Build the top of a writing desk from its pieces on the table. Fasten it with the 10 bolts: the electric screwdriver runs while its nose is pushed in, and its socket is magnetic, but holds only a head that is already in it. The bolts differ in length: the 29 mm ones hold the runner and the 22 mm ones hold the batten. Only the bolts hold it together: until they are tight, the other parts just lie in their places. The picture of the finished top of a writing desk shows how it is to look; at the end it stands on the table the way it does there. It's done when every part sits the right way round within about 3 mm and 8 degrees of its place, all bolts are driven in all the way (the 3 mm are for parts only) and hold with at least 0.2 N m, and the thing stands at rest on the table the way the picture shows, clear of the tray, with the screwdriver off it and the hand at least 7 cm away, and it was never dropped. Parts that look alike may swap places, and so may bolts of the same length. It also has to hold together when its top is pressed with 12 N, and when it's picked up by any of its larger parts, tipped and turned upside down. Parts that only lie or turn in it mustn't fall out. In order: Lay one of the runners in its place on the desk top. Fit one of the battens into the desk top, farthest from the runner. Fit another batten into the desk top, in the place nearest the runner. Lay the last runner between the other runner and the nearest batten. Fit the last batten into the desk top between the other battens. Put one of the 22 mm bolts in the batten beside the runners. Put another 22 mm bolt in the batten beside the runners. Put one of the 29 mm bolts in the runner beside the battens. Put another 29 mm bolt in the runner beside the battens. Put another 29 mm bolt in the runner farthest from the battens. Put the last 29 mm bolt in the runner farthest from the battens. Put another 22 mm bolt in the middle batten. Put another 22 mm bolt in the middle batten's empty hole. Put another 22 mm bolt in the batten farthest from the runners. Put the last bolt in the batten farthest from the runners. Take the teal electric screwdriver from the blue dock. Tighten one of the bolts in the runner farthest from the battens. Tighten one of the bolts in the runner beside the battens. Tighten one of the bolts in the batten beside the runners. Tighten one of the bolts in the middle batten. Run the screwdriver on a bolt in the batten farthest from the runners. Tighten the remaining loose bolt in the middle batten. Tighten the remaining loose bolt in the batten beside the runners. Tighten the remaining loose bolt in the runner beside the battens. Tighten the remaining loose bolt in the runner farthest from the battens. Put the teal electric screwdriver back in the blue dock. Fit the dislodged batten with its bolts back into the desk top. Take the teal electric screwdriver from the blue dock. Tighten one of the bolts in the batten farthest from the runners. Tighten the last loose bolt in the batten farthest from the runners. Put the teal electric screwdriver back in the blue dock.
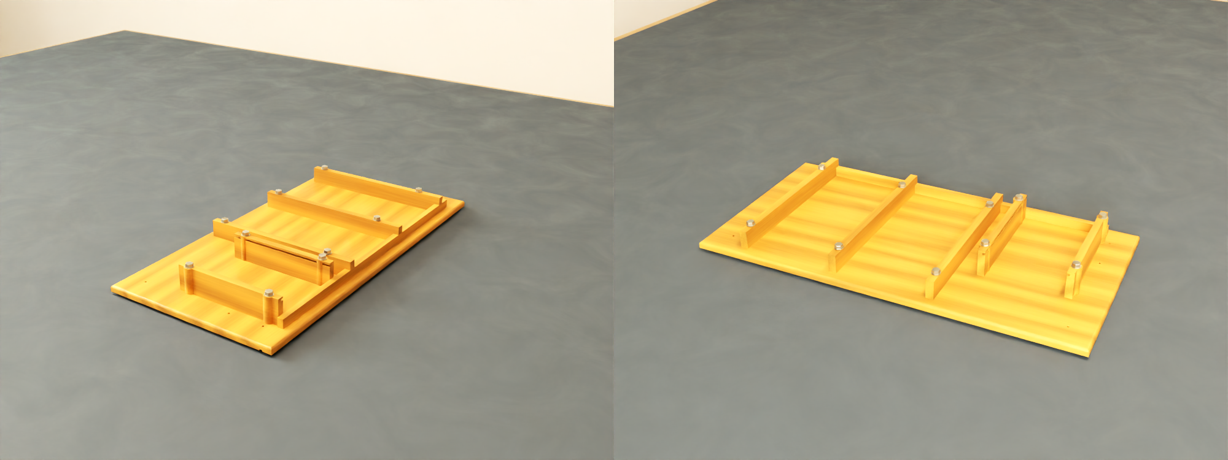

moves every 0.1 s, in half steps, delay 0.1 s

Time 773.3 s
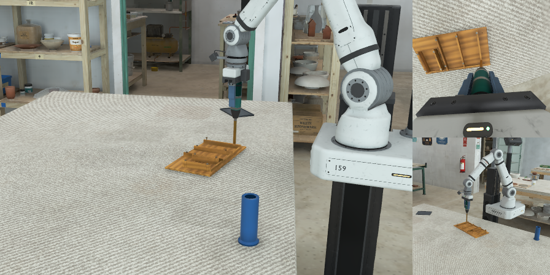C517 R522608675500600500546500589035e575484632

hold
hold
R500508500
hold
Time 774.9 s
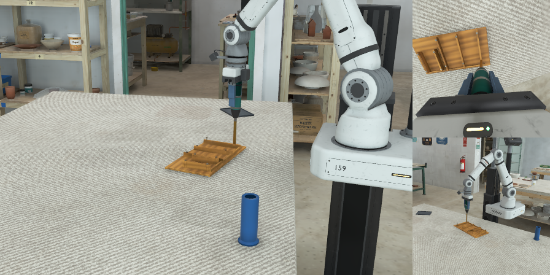C517 R522608675500600500547500588035e575484632

hold
hold
hold
hold
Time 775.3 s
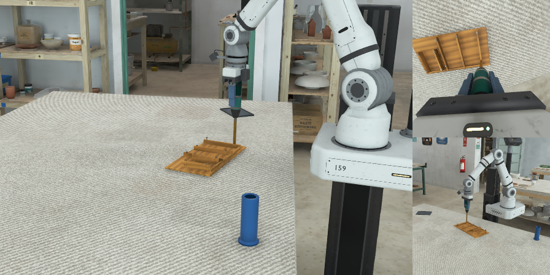C517 R522608675500600500547500588035e575484632

hold
hold
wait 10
R500502500500498500500
R500500500500492500500
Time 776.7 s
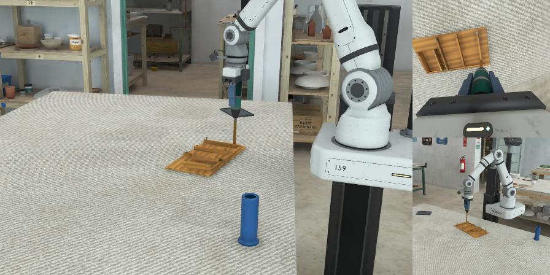C517 R522608675500600500547500588035e575484632

R500496500500488500500
R500494500
R499492498
R499490498
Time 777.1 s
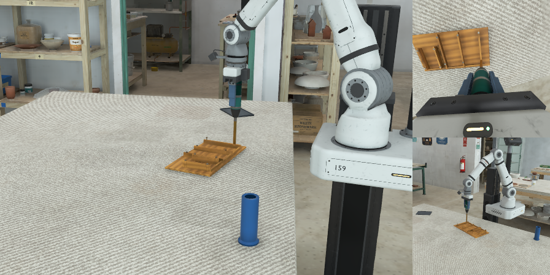C517 R522608675500600500541500591035e575484632

R502488499
hold
hold
hold
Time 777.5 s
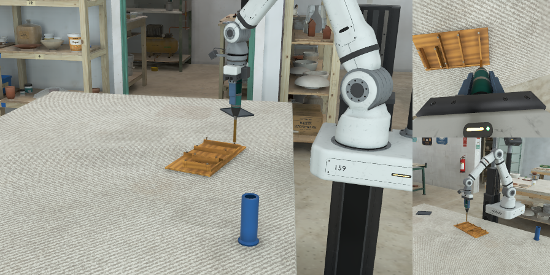C517 R523606675500600500541500591035e576484631

hold
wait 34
R498492501
R497484499
R490478503
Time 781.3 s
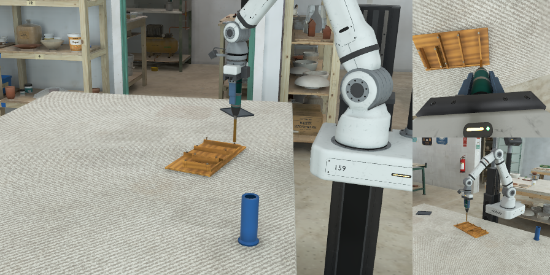C517 R522606675500600500541500591035e576484631

R481472511
R464476518500502500500
R445486524498504501500
R432494531
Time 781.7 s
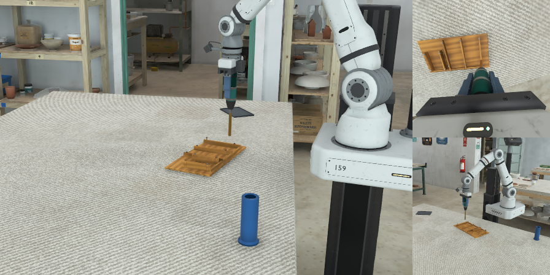C517 R517601678500600500542500591035e575484631

R426498536
R432500533
R440504528
R457504522
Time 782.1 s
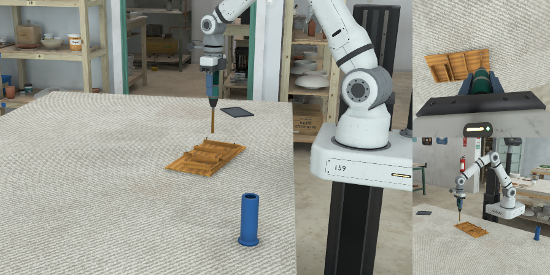C517 R502601685500600499543501590035e566491637

R476504511
R490502503
hold
hold
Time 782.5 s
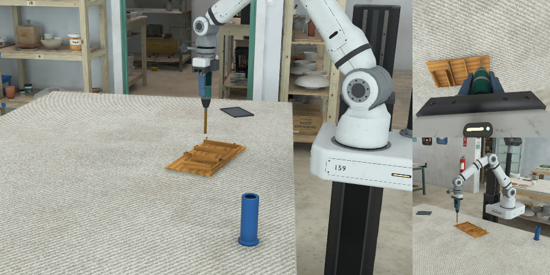C517 R497603687500600499543501590035e561494639

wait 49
R502498499
R503500498
R507504496
R507506496
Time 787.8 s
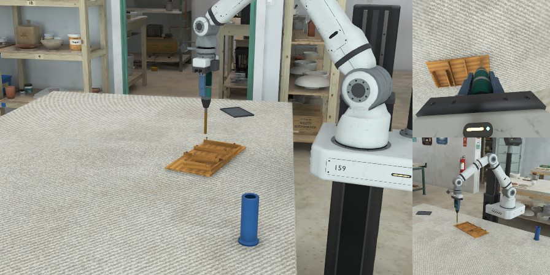C517 R497603687500600499543501590035e561494639

R505506497
R503504498
R502504499
R500504500
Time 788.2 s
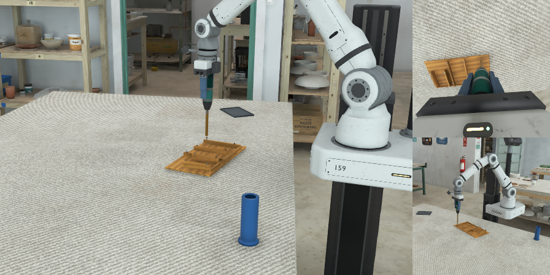C517 R499604686500600499543501590035e561494639

R500502500
R500500500
R502500499
hold
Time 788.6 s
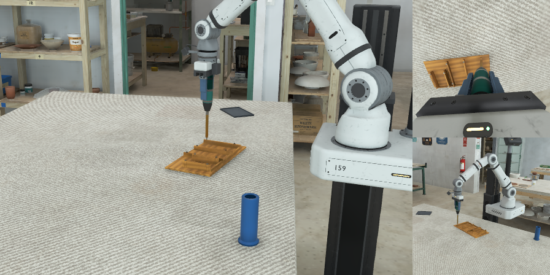C517 R499606686500600499543501590035e561495640

R500498500
hold
hold
hold
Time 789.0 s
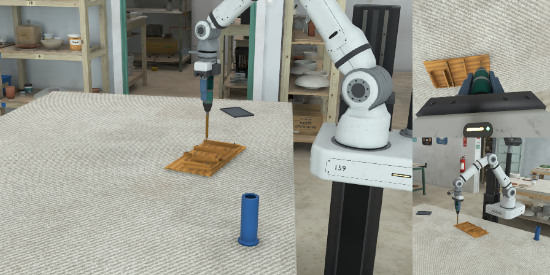C517 R499606686500600499543501590035e561495640

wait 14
R500500500
R500506500
R500508500
R500510500
hold
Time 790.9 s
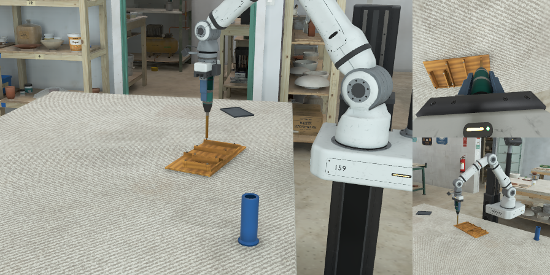C517 R499606686500600499543501590035e561495640

R500508500
hold
R500508500500502500500
hold
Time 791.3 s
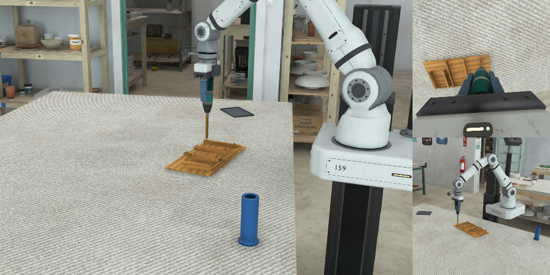C517 R499607686500600499543501590035e560495640

R502508499
hold
R500510500
hold
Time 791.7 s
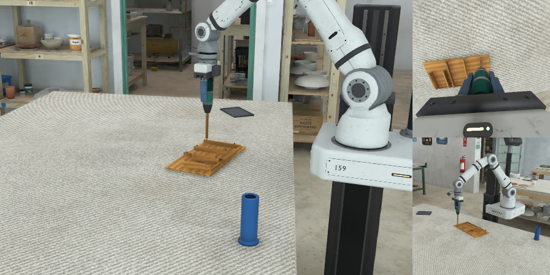C517 R499607686500600499544501590035e560495640

hold
hold
hold
R501508497502502499500
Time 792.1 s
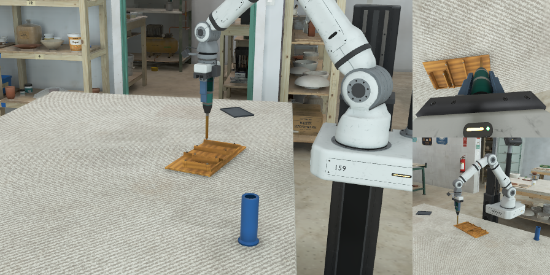C517 R499607686500600499544501590035e560495641

R501510497
hold
R501508502500500500500
hold
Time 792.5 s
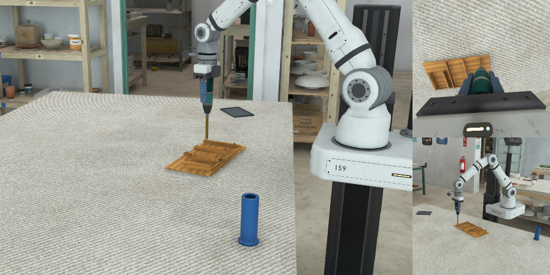C517 R499608686500600499544501590035e560495640

R500510500
hold
hold
R500508500500502500500
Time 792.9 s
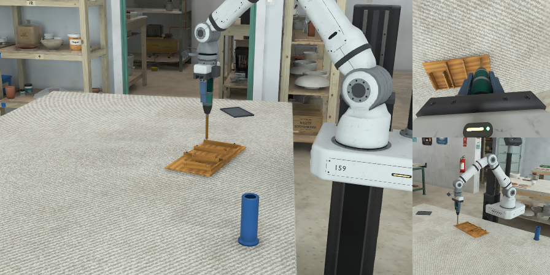C517 R498608686500600499544501590035e560495640

hold
R502510499
hold
hold
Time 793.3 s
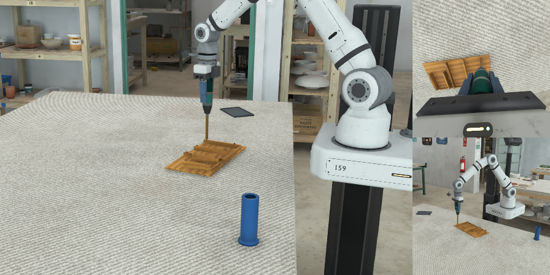C517 R499608686500600499545501589035e560495640

hold
hold
hold
R500510500500502500500
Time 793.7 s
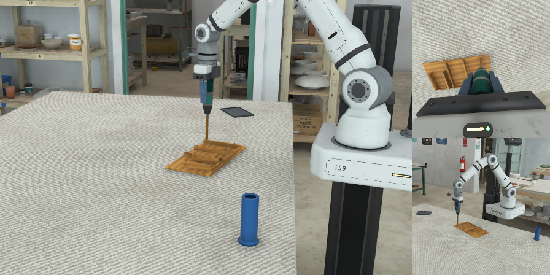C517 R499608686500600499545501589035e560495640

hold
hold
hold
hold
